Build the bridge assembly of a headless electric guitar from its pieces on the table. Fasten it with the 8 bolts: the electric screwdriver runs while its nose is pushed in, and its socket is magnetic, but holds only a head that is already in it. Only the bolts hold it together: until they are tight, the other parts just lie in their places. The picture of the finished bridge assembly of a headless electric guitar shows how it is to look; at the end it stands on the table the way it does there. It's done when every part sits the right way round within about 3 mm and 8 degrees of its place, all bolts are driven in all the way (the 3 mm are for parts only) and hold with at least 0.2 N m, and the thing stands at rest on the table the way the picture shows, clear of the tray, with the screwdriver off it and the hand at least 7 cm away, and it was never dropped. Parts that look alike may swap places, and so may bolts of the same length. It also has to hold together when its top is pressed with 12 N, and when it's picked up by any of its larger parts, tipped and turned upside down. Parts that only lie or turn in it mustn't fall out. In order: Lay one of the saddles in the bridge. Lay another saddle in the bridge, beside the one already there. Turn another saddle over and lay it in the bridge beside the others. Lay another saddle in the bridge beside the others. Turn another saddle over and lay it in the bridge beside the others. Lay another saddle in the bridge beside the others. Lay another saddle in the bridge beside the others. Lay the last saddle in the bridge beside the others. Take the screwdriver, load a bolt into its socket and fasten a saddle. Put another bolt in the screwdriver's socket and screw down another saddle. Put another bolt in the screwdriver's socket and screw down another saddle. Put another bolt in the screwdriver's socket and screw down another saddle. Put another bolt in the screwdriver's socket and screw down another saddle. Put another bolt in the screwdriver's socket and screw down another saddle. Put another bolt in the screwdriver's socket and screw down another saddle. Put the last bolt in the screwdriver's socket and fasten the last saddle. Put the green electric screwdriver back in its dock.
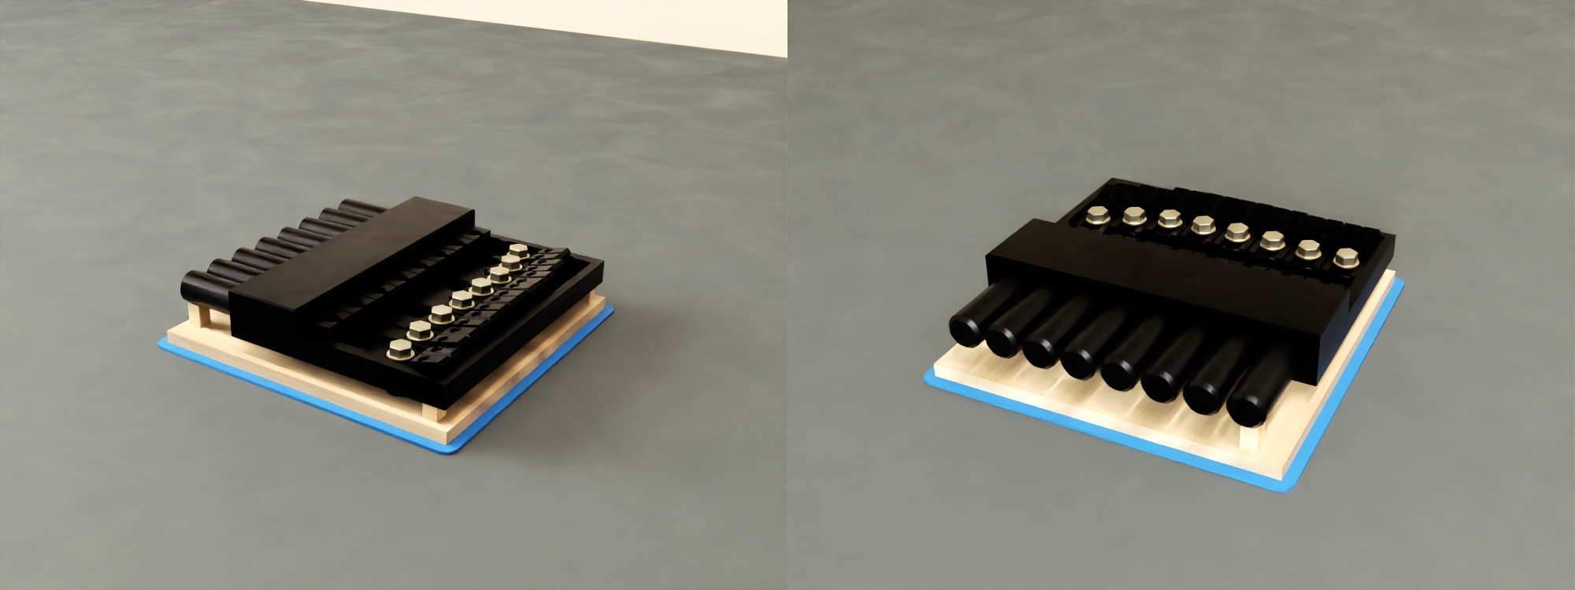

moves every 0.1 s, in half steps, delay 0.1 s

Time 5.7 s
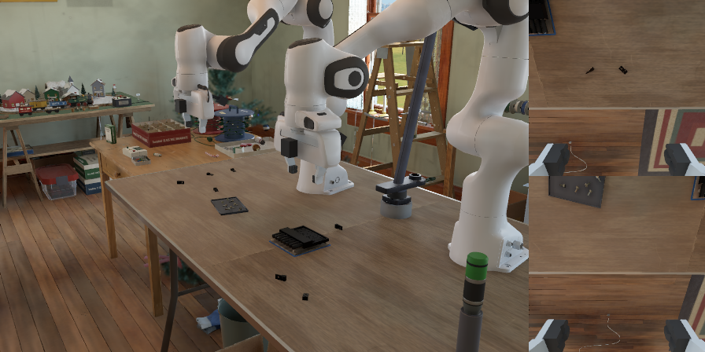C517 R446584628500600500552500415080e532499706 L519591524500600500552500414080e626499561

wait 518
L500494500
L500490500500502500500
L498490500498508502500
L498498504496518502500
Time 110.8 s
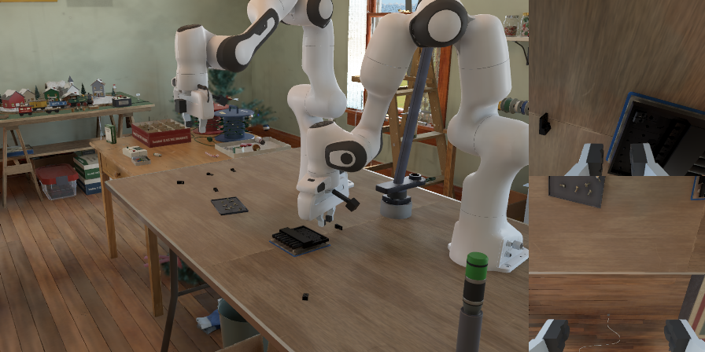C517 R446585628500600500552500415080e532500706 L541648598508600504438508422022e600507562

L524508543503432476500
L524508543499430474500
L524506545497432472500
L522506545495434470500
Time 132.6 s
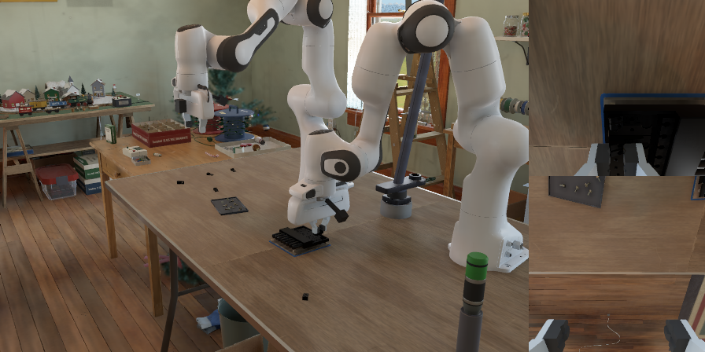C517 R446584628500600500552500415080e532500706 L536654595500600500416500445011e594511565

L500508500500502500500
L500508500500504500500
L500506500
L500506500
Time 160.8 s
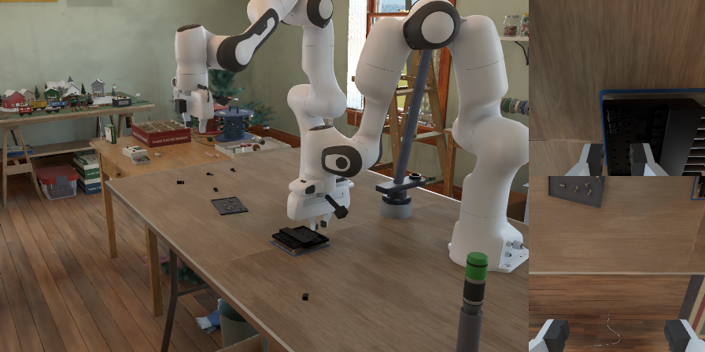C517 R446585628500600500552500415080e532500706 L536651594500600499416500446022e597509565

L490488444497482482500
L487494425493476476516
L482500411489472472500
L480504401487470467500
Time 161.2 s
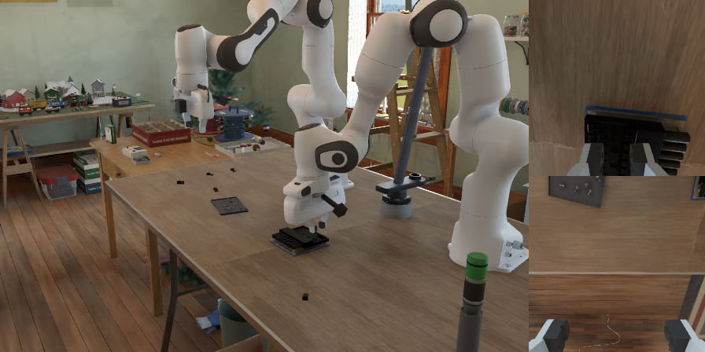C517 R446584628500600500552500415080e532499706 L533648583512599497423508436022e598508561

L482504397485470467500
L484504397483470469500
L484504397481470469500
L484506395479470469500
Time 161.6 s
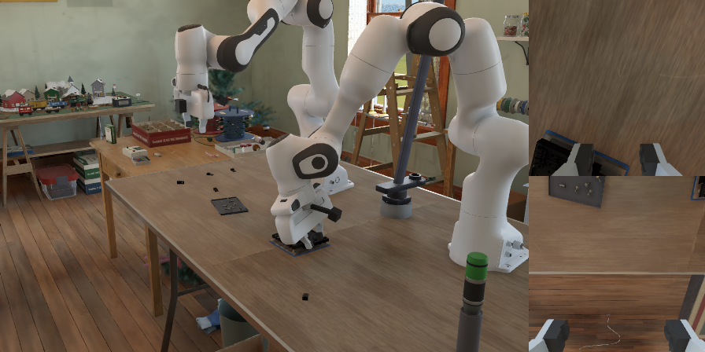C517 R446584628500600500552500415080e532499706 L530649562536593493442517420038e591513555

L480508395477472469500
L478508395475474469500
L478508395473476469500
L478508401473478471500
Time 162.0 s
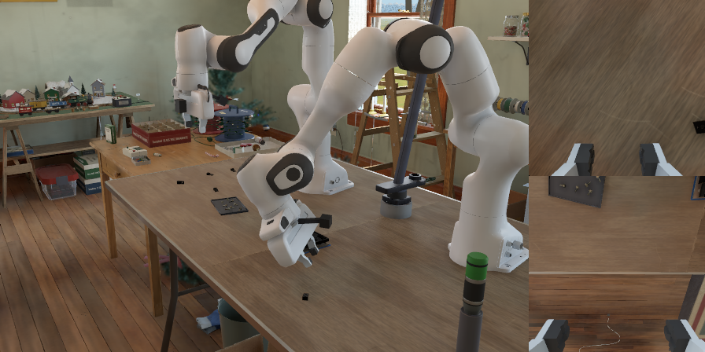C517 R446584628500600500552500415080e532499706 L526650540557582491464514408038e581523549

L479510415475482473500
L485514435479488479500
L490520456485492485500
L493524474490496492500
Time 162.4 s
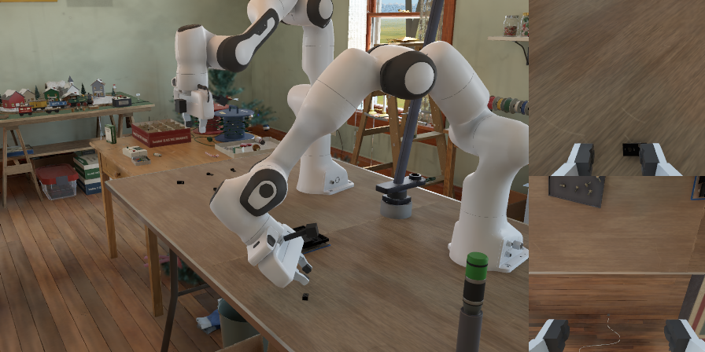C517 R446585628500600500552500415080e532499706 L522652522573568488480504402038e572537546

L496522490
L498516498
L498508500
hold
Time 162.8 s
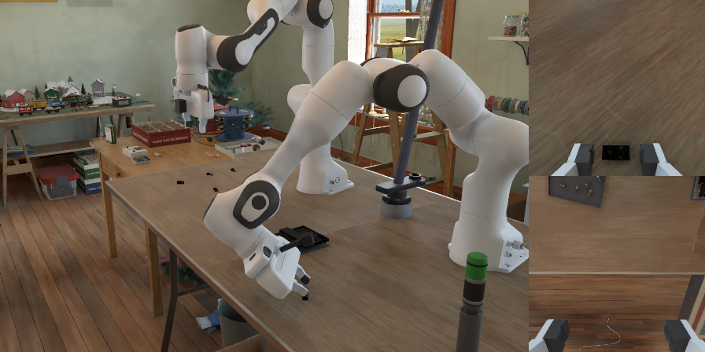C517 R446584628500600500552500415080e532499706 L521656518575564487482500402038e568542545

hold
hold
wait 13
L500506500
L500510502
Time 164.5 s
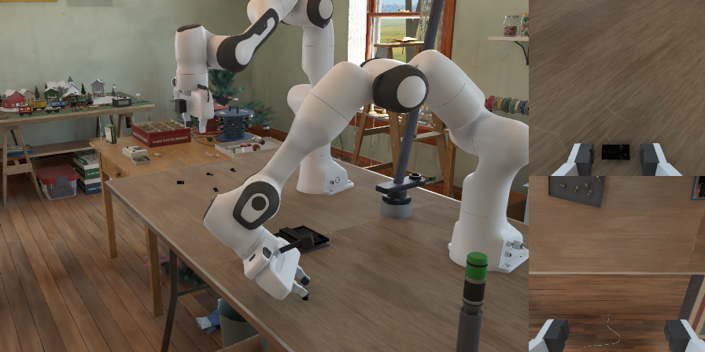C517 R446585628500600500552500415080e532500706 L521656518575565486482500402038e568543545

L500516502
L500516500
L500516500
L500510500
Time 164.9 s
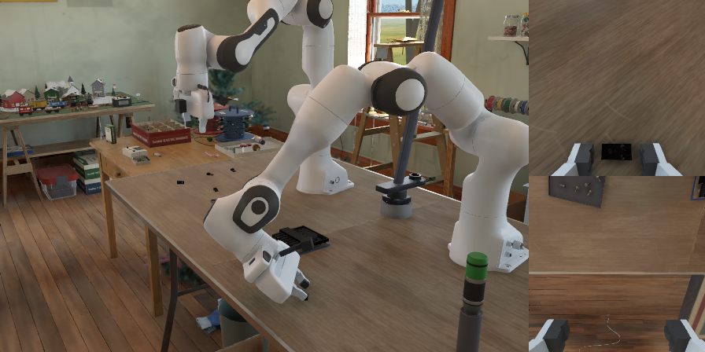C517 R446585628500600500552500415080e532499706 L521659519575564486482500402038e567544545

L500506500
L500504500
hold
L500502500500500500482
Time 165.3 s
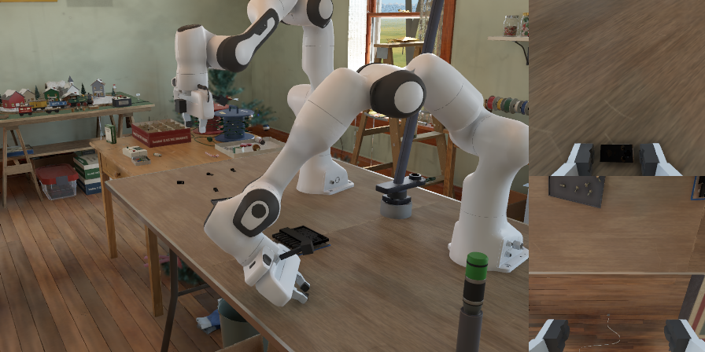C517 R446584628500600500552500415080e532500706 L521661519575564486482500402038e567545545

hold
hold
hold
hold
hold
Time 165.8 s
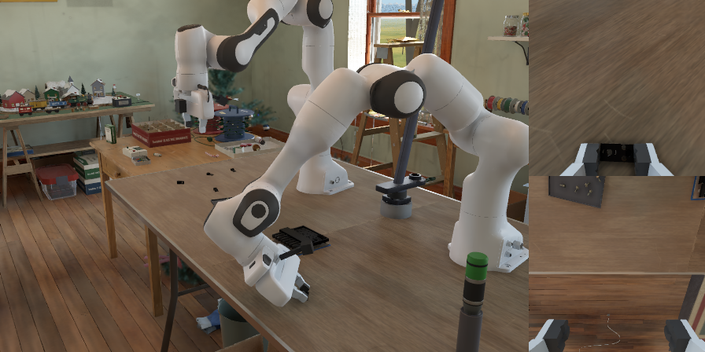C517 R446584628500600500552500415080e532500706 L521661519575564486482500402027e567546545

hold
L500502500500500500490
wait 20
L500498500
L500492502502500502500
L500488500512504506500
L498486498522510511500
L496488496535518517500
L492492500549526526500
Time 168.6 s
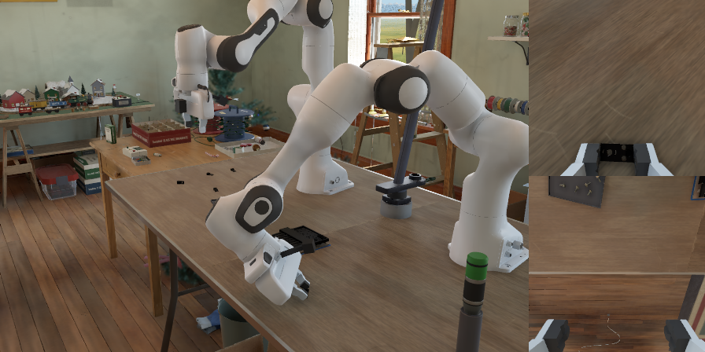C517 R446585628500600500552500415080e532500706 L521659518572568489478507403027e569542544

L488496496557532532500
L488500496560536538500
L488500498558538542500
L488500498556540546500
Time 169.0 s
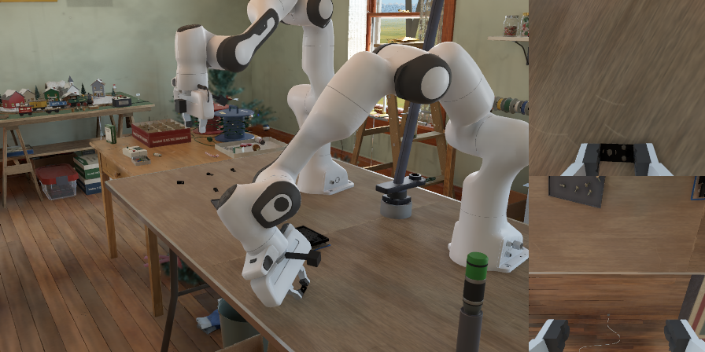C517 R446585628500600500552500415080e532500706 L518658518555583504452536420027e577534536

L488500498552542548500
L488500496550544552500
L488500496546544554500
L488502496542544556500
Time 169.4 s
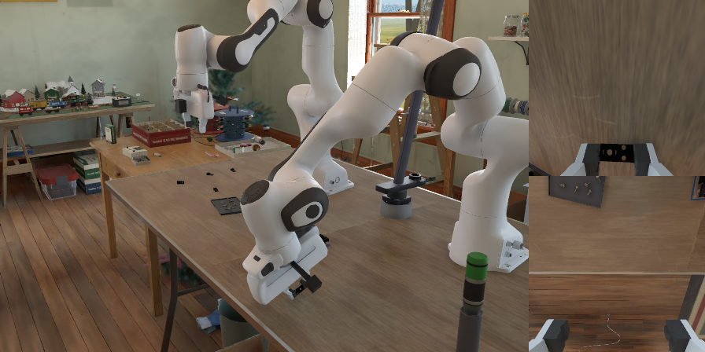C517 R446585628500600500552500415080e532500706 L516658518530592524418537457027e587530525

L490504498534538551500
L490508498526532547500
L492510500519522535500
L496514500513514523500
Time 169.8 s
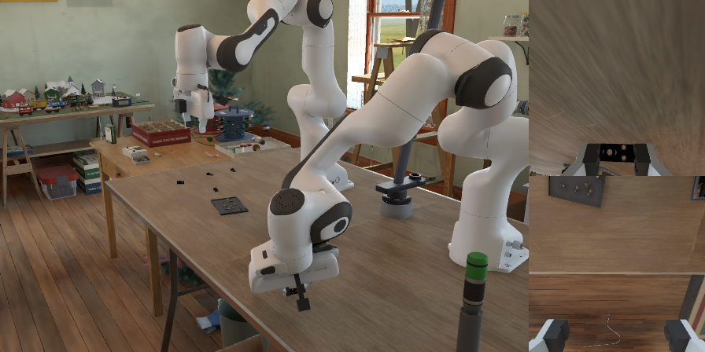C517 R446585628500600500552500415080e532500706 L513658517505591541401510491027e596532514

L496512500508506512500
L500512498504502504500
hold
hold
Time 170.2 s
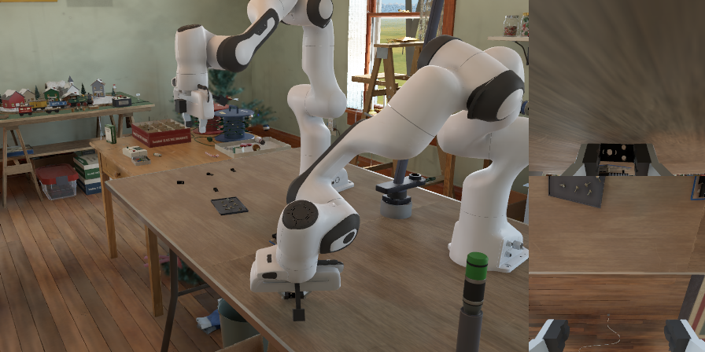C517 R446585628500600500552500415080e532500706 L513661517498588547400499498027e599535509

hold
L500500500500500500514
L500500500500500500511
hold
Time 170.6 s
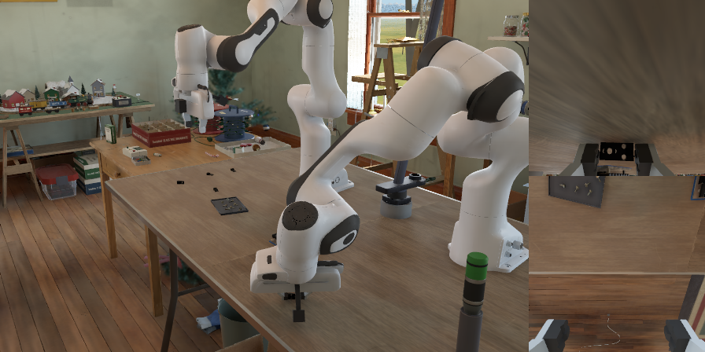C517 R446585628500600500552500415080e532500706 L513661517499588547400500498037e599536509

hold
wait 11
L500498500498500500500
L500492500
L500488500490498498500
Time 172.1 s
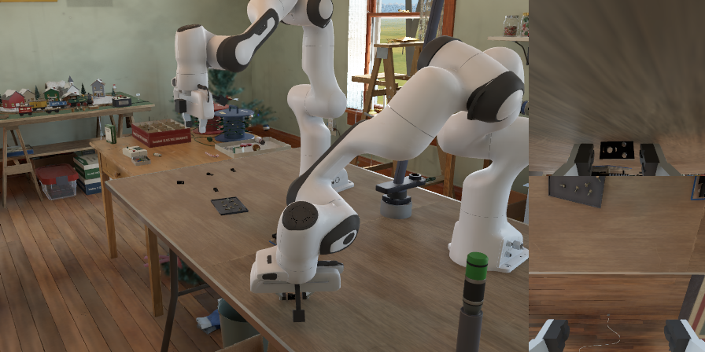C517 R446585628500600500552500415080e532500706 L513661517499588547400500498038e599535509

L502486500476496493500
L500488504458496490500
L502492502442494488500
R500500500 L500494502431492485500
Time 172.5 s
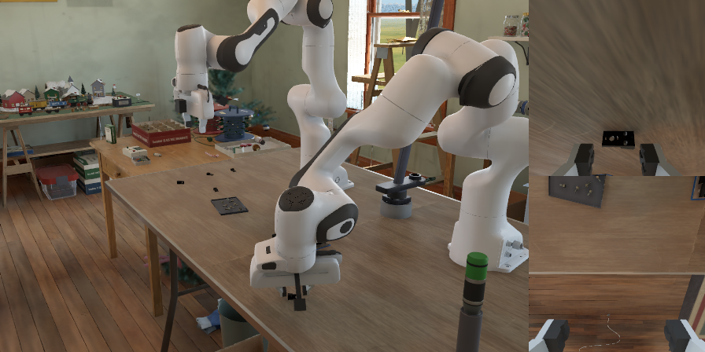C517 R446584628500600500552500415080e532500706 L513659517501595532400503495038e596529517

L500492502422490487500
L498492504416490489500
L498492502416490491500
L496494502420492493500
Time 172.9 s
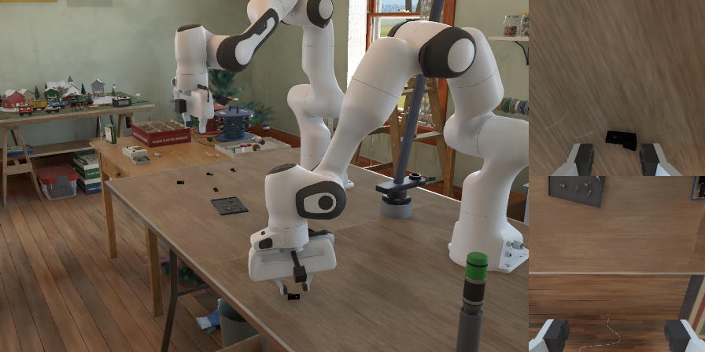C517 R446584628500600500552500415080e532500706 L514658517510598481402507484038e585522541

L498494500428494493500
L498496502444496496500
L498496500462498498500
L498498500478500499500
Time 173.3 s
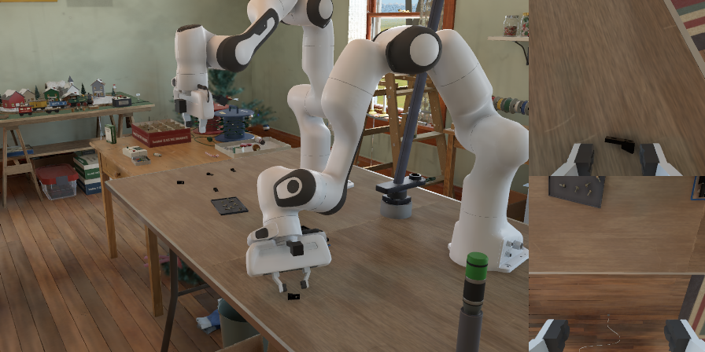C517 R446584628500600500552500415080e532499706 L513657518516577439403502476038e578525558

L498500502490500498500
hold
hold
hold
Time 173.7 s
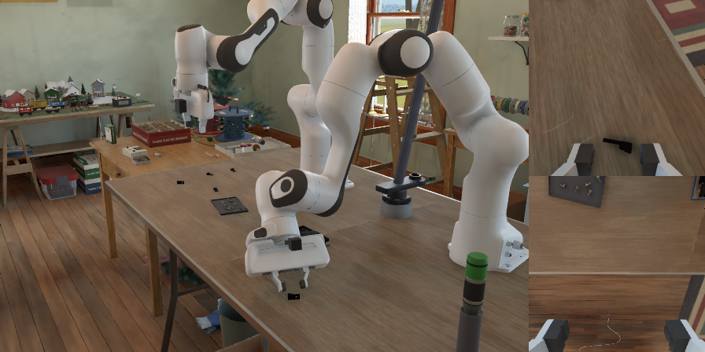C517 R446585629500600500552500415080e532499706 L513657518517571432403500476038e576527561

hold
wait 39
L502500498500506500500
L502500498500512500500
L500502498500518500500
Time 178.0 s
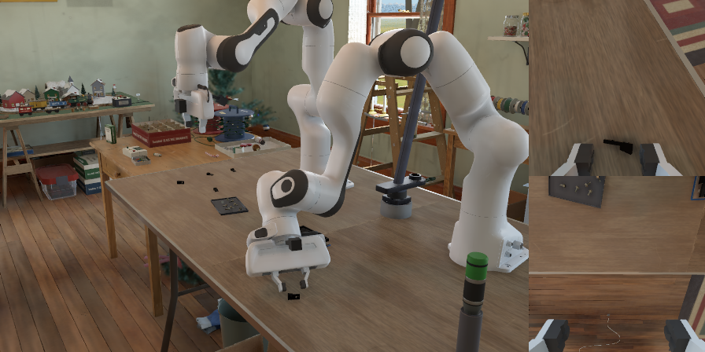C517 R446584629500600500552500415080e532499706 L513657518515571431402500478038e576527561

L500506498500520500500
L500512498500516500500
L500514500500510500500
L500514500
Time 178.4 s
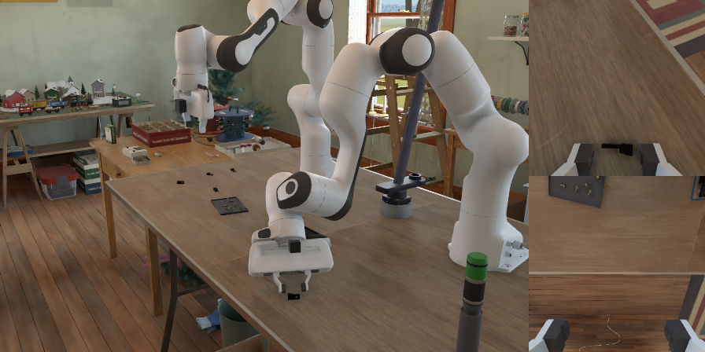C517 R446584629500600500552500415080e532499706 L513658517507571430400500490038e577526561

L500512500
L500508500
L500506500
hold
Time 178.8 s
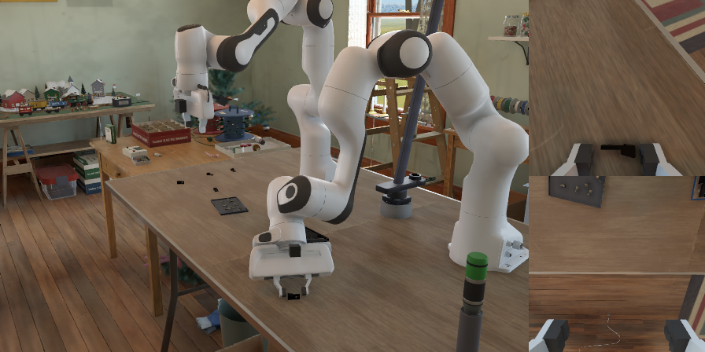C517 R446584628500600500552500415080e532499706 L513660517506571430400500491038e575528561

L500500500500500502482
L500500500
L500500500500500500500
hold
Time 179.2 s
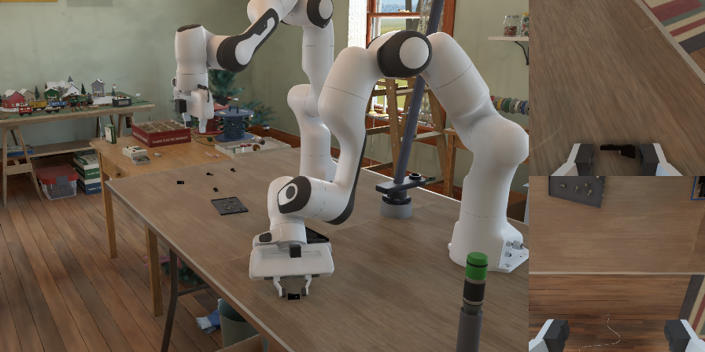C517 R446584629500600500552500415080e532499706 L513661517506571430400500491031e575528561

hold
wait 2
L500500500500500500490
hold
hold
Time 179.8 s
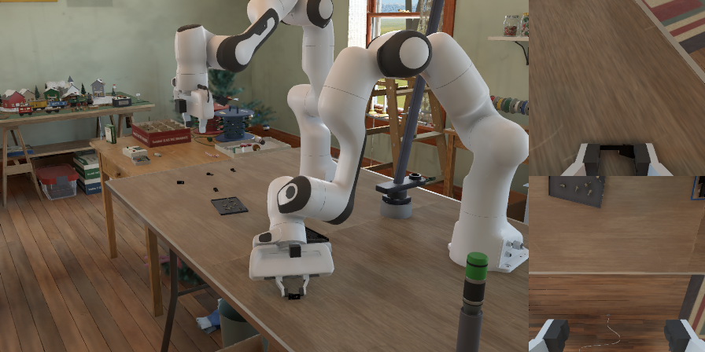C517 R446584629500600500552500415080e532499706 L513661517506571430400500491027e575528561

hold
Le503500484
hold
hold
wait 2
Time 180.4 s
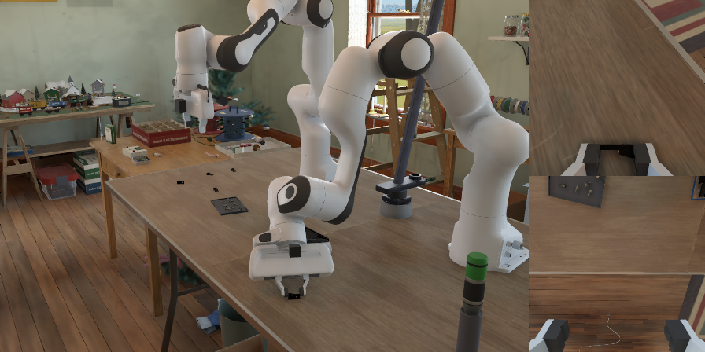C517 R446584628500600500552500415080e532499706 L513661517506571430400500491027e576528559

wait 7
L500498500
L500494498502500500500
L500490498510502496500
L500488498522506491500
L500490498537510487500
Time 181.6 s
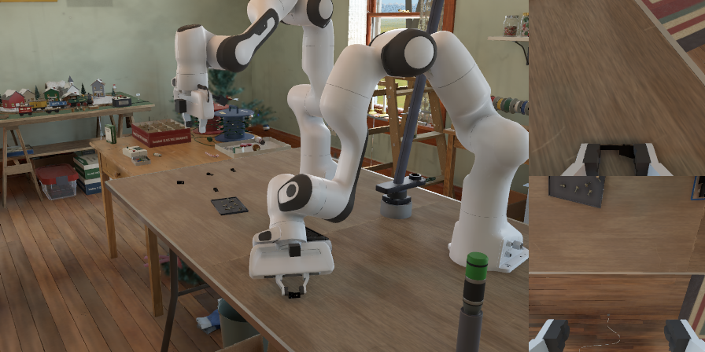C517 R446584628500600500552500415080e532499706 L513659517507574433400502493027e577527558

L500494496551514484500
L500496496561518482500
L498498496565520487500
L496500496567520489500
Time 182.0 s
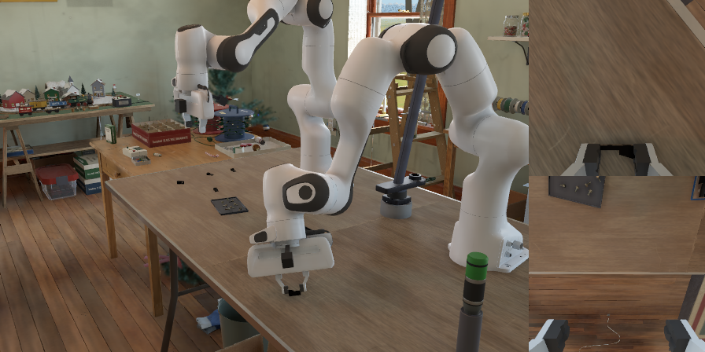C517 R446584629500600500552500415080e532499706 L513658517511592462402515508027e582523548

L498502496568520491500
L500502496570522491500
L498502496570522495500
L498504498566520499500
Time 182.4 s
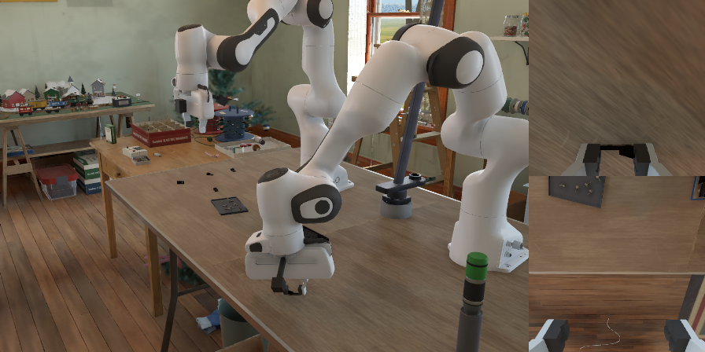C517 R446584628500600500552500415080e532499706 L513658516516598506406513532027e588525530

L498506498552514502500
L500510500536508501500
L500512500520504499500
L502512500
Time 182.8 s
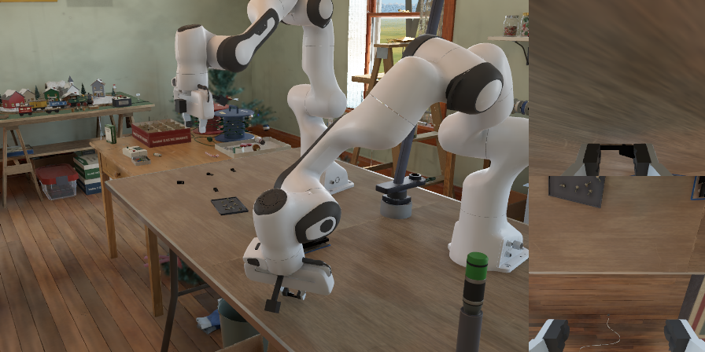C517 R446584628500600500552500415080e532499706 L513660516518591536410501543027e592534516

L500506500502500500500
L500506500
hold
R500500500 L500502500500500500514
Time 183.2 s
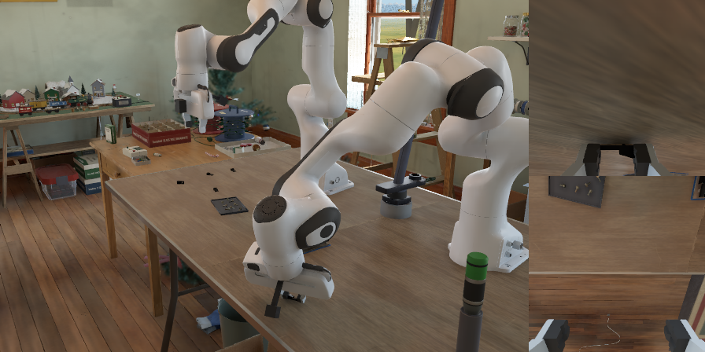C517 R446584628500600500552500415080e532499706 L513661516518591538410500543027e592536514

L500500500500500500511
hold
hold
hold
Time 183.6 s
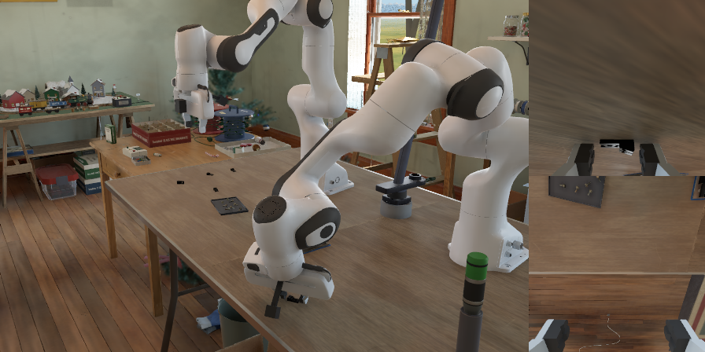C517 R446584628500600500552500415080e532499706 L513661516518591538410500543038e591536514

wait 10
L500498500
L500494500498500502500
L498490500492500504500
L496486502484500507500
L494486502475502513500
L494488500467500517484
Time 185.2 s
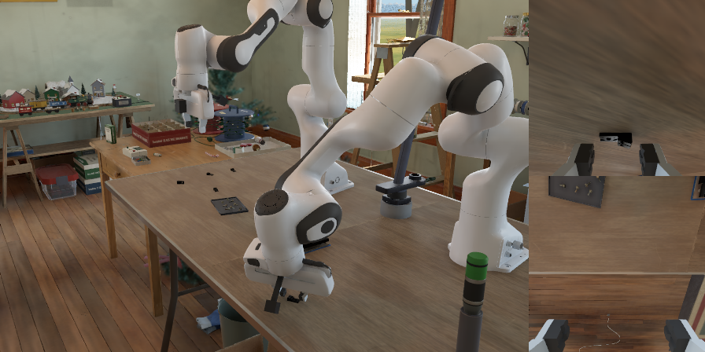C517 R446585628500600500552500415080e532500706 L512659516516593533410500543038e592533516

L494492500463500517500
L492496502463500517500
L494498500471500513500
L498500500482500509500
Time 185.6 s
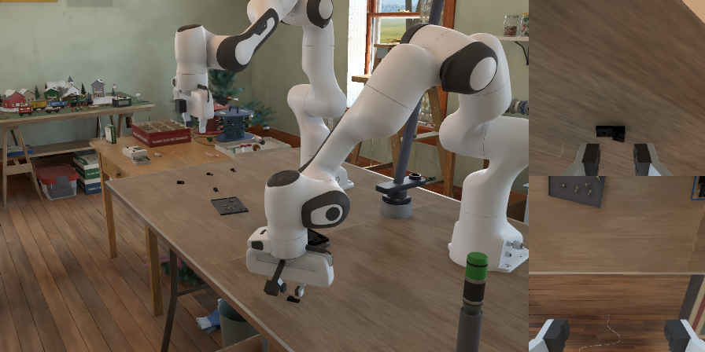C517 R446584628500600500552500415080e532500706 L511658516504600509410500543022e591526525

L500500498490502504500
L498500500496502502500
L498500500
hold
